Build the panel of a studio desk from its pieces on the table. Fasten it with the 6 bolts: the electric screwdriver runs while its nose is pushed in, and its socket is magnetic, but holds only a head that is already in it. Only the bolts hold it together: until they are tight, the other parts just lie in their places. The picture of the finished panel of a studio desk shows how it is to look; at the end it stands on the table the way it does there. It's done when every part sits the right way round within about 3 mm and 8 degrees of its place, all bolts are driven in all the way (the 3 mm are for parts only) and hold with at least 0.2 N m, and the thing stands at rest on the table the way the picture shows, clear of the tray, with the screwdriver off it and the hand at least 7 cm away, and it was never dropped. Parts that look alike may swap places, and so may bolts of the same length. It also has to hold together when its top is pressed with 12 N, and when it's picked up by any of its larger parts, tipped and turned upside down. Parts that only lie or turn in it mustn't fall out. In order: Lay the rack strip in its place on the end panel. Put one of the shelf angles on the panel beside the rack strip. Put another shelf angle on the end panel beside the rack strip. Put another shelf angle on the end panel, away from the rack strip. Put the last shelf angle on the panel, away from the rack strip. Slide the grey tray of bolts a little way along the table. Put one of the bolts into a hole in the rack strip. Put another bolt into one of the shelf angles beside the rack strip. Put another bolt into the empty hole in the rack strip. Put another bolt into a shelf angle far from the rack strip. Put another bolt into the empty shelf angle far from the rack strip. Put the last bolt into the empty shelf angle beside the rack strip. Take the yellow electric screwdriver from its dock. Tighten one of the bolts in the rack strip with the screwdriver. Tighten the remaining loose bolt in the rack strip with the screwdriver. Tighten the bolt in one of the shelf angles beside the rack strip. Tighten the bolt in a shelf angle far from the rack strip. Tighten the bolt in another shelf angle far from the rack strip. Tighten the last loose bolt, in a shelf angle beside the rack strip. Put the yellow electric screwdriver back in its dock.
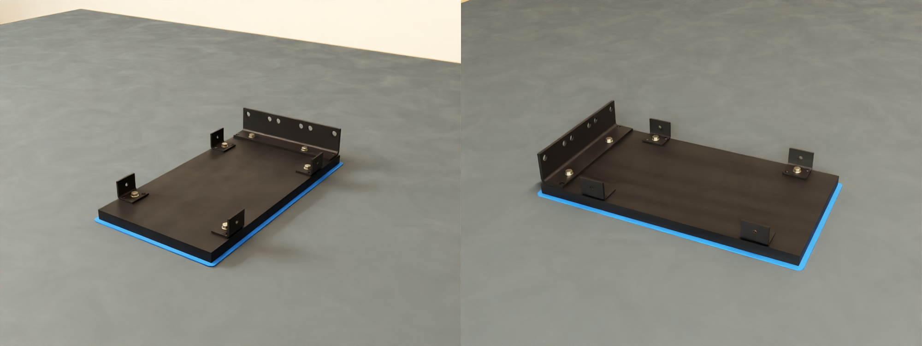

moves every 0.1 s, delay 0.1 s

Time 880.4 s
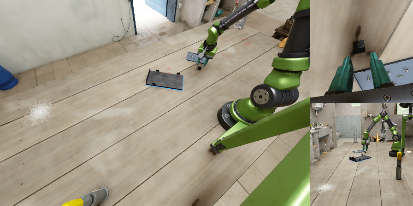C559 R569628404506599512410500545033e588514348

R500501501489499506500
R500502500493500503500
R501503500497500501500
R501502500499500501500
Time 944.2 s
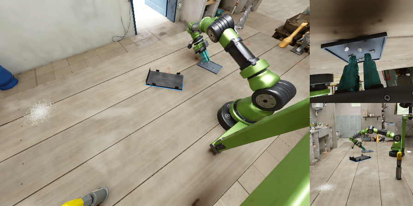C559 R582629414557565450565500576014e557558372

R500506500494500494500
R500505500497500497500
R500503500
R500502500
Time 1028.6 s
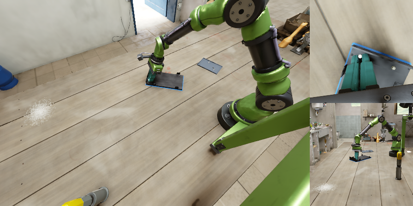C559 R485630369473596491467500594006e545527333

R500501500
R501502500
hold
R501502500
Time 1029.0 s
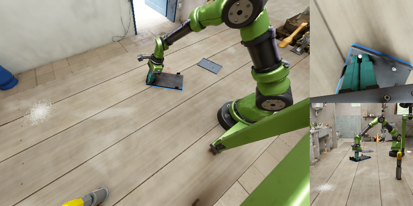C559 R485631369473596491467500594006e545527334

hold
hold
R501501500
hold
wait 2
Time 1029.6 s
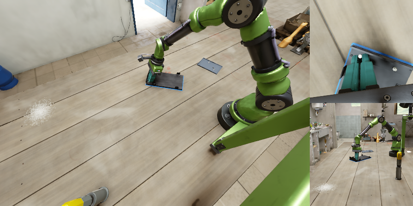C559 R485631369473596491467500594006e545527334

hold
hold
R501501500500500500506
hold
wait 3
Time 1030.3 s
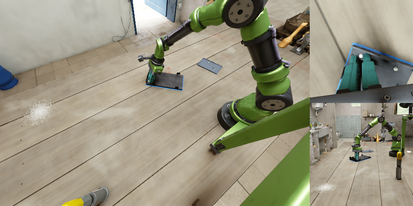C559 R485631369473596491467500594011e545527334

hold
hold
hold
hold
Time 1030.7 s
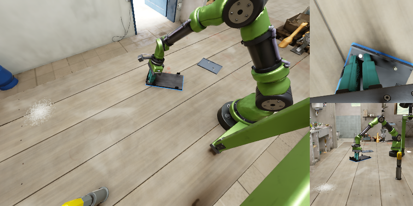C559 R485631369473596491467500594011e545527334

hold
hold
hold
hold
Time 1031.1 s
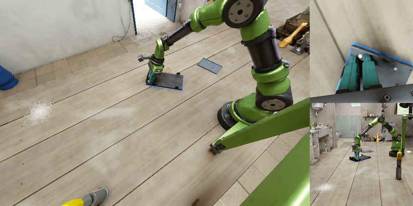C559 R485631369473596491467500594011e545527334

hold
hold
hold
hold
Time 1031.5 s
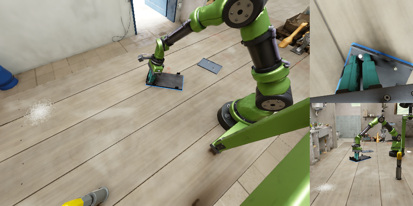C559 R485631369473596491467500594011e545527334

hold
hold
hold
hold
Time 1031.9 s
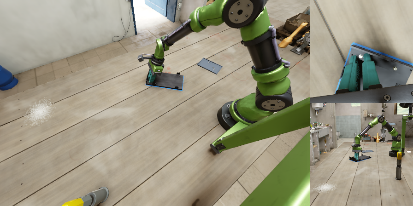C559 R485631369473596491467500594011e545527334

hold
hold
hold
hold
